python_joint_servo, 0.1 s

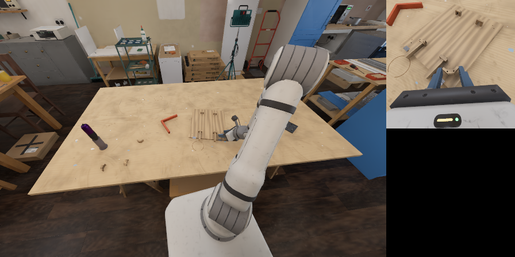R joints 44 30 135 96 41 22, 465 -187 38, 64 29 -71, 40 -91 0, 40. Torso joints 405. Base. Head -14 48. Camera 0 131 675, 65 -17 -74, -25 -97 0
arm.servo_j([0.760, 0.515, 2.363, 1.679, 0.715, 0.385])
arm.gripper.move(0.040)
torso.move(0.405)
base.move(0.000, 0.000, 0.000)
head.move(-0.252, 0.836)

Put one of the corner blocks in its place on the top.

arm.servo_j([0.769, 0.540, 2.363, 1.688, 0.723, 0.347])
arm.gripper.move(0.036)
